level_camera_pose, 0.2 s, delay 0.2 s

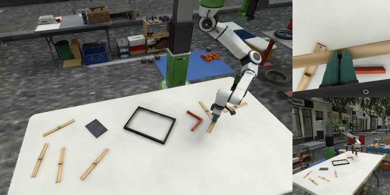R 441 945 787, 0 100 0, -57 0 -82, 7. Base. Camera 1032, -2 68 73, 100 3 0
R610736447500600500443500418007 B500500500

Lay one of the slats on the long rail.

R585736445500600500446500416000
